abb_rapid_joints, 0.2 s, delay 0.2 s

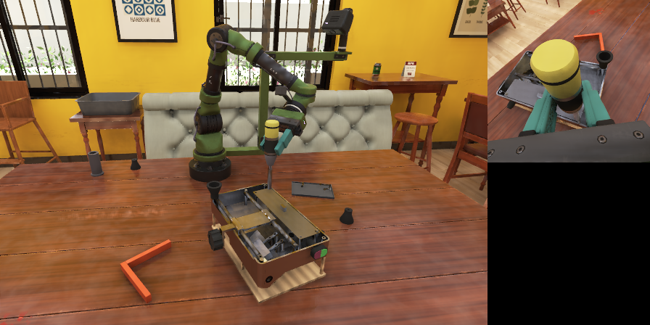R joints -21 15 38 112 -95 103 -84, 342 168 240, 59 -58 -56, -71 -71 -1, 37. Camera 1075 -5 535, -90 12 -42, 13 99 1
MoveAbsJ [-20.5,15.1,38.5,112.1,-95.2,102.6,-83.6], vmax, fine, tool0;
g_MoveTo 37.1;

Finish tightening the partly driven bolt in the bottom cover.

MoveAbsJ [-20.5,15.6,38.5,112.8,-95.0,102.0,-82.5], vmax, fine, tool0;
g_MoveTo 27.3;
